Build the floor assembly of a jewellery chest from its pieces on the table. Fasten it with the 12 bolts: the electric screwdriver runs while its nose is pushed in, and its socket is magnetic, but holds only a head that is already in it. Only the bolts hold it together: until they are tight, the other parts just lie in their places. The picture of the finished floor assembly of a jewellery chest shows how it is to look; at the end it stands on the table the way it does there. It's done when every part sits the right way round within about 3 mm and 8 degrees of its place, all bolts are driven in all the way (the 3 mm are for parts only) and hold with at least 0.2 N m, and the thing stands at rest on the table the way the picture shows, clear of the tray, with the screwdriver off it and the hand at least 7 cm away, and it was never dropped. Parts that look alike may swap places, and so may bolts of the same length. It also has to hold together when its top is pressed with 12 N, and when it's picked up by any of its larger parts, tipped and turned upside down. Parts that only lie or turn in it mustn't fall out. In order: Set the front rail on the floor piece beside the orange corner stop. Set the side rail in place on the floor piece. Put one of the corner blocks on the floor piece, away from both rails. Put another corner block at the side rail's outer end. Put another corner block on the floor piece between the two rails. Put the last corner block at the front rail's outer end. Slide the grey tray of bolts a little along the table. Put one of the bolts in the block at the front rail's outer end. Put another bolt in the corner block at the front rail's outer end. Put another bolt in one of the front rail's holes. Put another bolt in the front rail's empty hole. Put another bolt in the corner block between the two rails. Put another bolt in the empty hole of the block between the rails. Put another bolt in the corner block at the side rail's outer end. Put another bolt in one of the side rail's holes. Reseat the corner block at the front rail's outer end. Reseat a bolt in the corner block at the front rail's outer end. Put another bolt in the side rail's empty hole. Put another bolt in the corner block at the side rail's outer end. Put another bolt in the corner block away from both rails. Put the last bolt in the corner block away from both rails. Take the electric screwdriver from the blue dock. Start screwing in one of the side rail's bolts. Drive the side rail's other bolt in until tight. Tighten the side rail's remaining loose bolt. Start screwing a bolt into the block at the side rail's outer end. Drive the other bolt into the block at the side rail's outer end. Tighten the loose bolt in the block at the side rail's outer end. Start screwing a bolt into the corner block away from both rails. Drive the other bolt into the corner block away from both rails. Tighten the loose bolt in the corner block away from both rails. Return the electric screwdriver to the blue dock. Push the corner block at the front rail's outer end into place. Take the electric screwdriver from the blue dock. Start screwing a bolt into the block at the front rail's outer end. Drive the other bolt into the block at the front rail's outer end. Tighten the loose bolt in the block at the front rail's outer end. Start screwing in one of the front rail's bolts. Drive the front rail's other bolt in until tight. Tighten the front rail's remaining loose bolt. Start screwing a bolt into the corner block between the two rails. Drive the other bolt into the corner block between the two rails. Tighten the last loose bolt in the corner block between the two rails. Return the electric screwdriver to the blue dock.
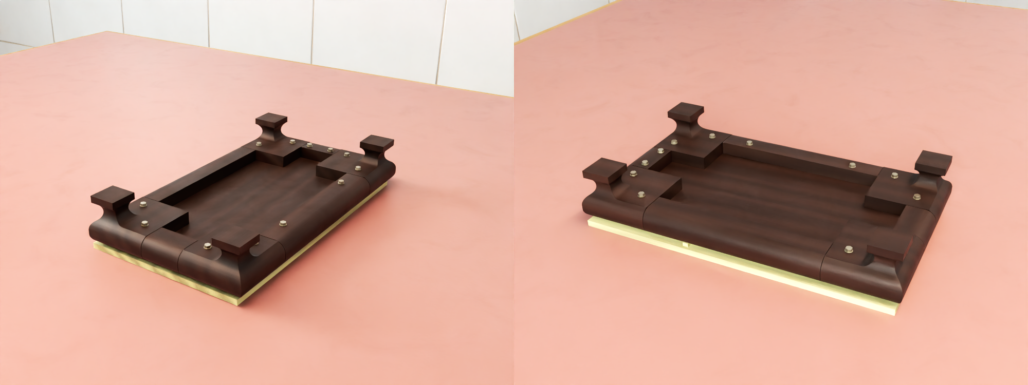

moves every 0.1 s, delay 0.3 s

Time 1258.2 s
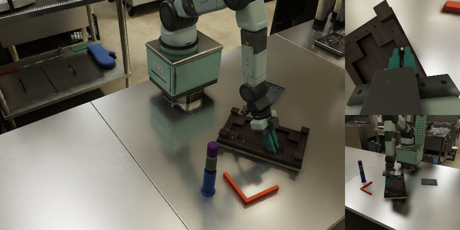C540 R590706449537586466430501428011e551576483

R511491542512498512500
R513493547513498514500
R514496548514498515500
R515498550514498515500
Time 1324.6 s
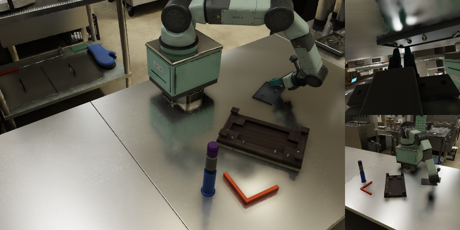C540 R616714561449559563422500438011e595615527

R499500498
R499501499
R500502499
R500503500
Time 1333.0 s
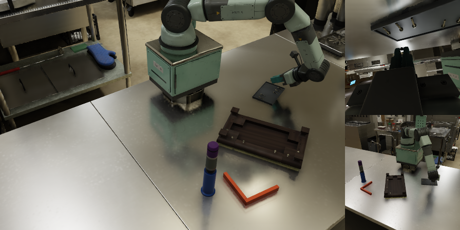C540 R616704555451565558423500436006e593600527

R501484454484492487500
R500487451484492485500
R500490450484492485500
R501493449485493485500
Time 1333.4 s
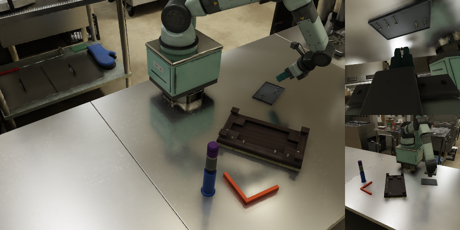C540 R616694538460583539430500429006e586582528

R501495450485493484500
R501497449485492483500
R501499449485492482500
R500501448486493482500
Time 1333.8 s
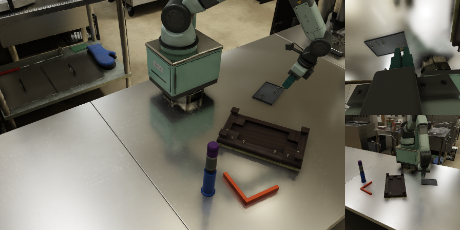C540 R617690513481597512439498421006e578571527

R500504450487493482500
R500507452487493482500
R501510453488493482500
R500515454490494483500
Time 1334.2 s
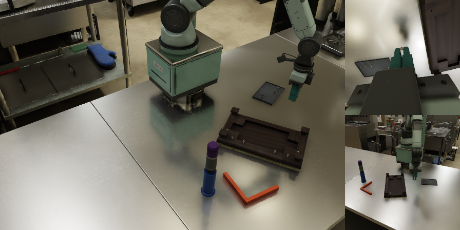C540 R617690493505600493446497416006e572565521

R500520459491495484500
R500521468493496487500
R500521478495497490500
R501517487497498494500
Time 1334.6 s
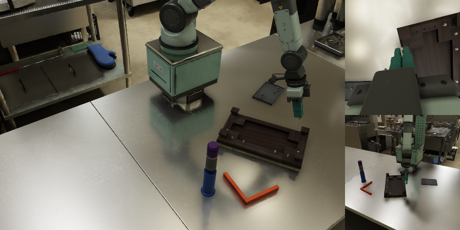C540 R617695473531593479454495411006e567570504

R501511494
R500506498
R499502500500500500500
hold
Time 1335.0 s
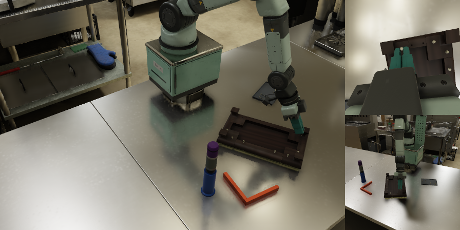C540 R618703464543587475457495410006e565577494

R500500500
hold
hold
hold
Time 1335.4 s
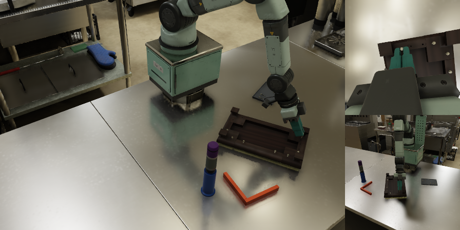C540 R618704464543587475457495410006e565577494

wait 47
R500501500
R501502500
R501502501
R501503501500499499500
R500505500
R500505500500499500500
R500503501500498500500
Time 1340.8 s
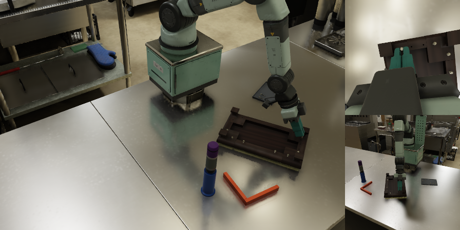C540 R618704464544586475457495410006e565578493

R500502500500497500500
R500502500
R500502500500498500500
R500502499500497500500
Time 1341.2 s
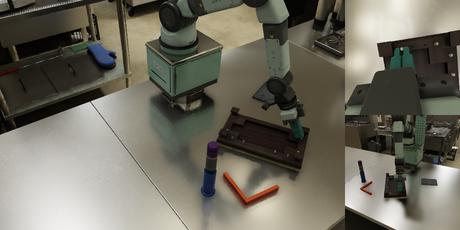C540 R618706464545586476460495408006e565580492

hold
R499502500
hold
R499502501501499501500
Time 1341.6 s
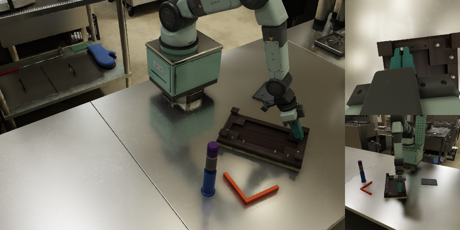C540 R618707464546586477463495407006e564580490

hold
hold
hold
hold
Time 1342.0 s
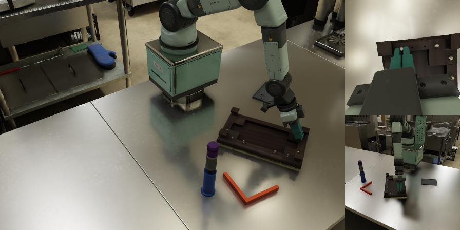C540 R618707464546586478464496407006e563580489

R500500500
hold
hold
R500499500500501500500
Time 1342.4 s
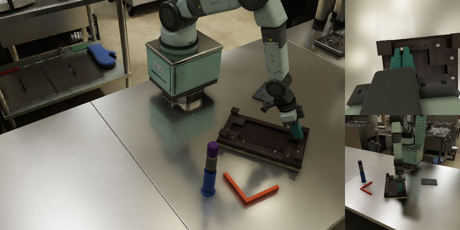C540 R618707464545587478464496407006e563581489

hold
R500500500500502500500
R500500500500502500500
R500500501500502500500
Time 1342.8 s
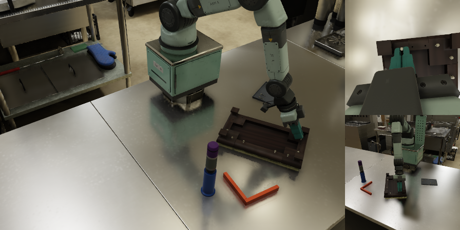C540 R618707464545587478463496407006e563580490

R499500501500502500500
R499500500500502500500
R499501500500500500500
hold
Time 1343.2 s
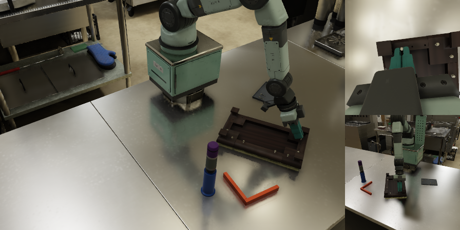C540 R618707464545586477460496408006e565580491

R500501500500498500500
R500500499500497501500
R500500499500497501500
R500500500
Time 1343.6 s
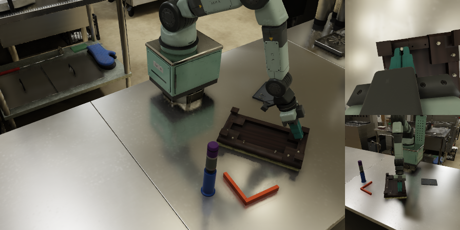C540 R618707464545586477460496408006e564580491

hold
hold
hold
hold
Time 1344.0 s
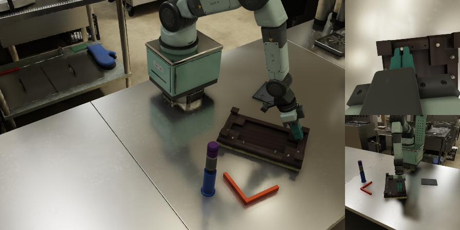C540 R618707464545587478463496407006e564581490

hold
R500501500
hold
R500502500
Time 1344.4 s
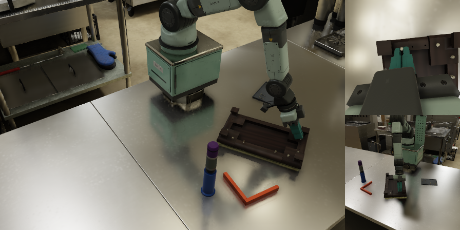C540 R618707464545587478463496407006e564581490

hold
R500501500
R500500500500500500515
R500500500500500499505
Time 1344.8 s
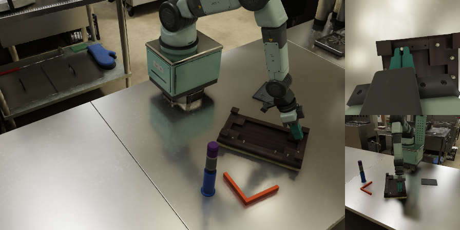C540 R618708464545587478463495407006e564581490

hold
hold
hold
hold
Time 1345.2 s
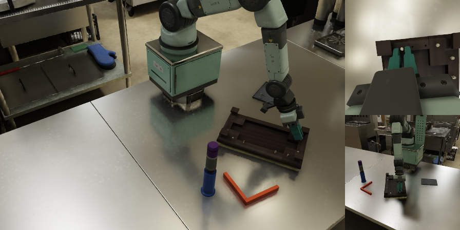C540 R618708464546586478463496407019e564581489

hold
hold
hold
hold
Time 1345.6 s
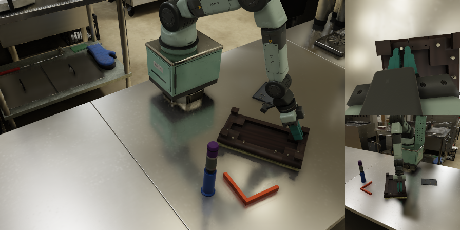C540 R618708464546586478463496407011e564581489

hold
hold
hold
hold
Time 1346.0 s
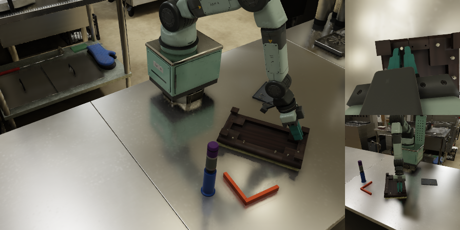C540 R618708464546586478463496407011e564581489

hold
hold
hold
hold
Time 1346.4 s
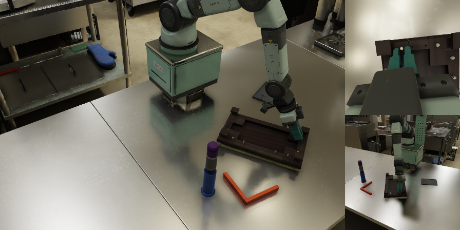C540 R618708464546586478463496407011e564581489

hold
hold
hold
hold
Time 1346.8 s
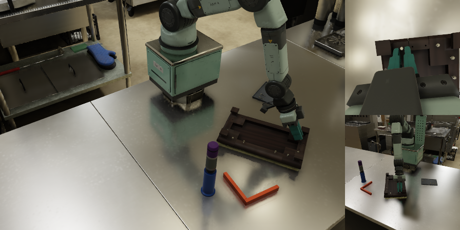C540 R618708464546586478463496407011e564581489

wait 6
R500498500
R499495501500499501500
R498491504500496502500
R497487509500492502500
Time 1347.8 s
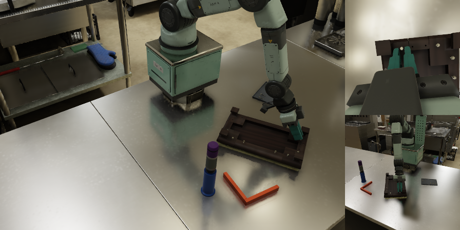C540 R618707464546586478463496407011e563581489

R496486514499487504500
R494488520498481506500
R495491524497477508500
R494495526496475509504
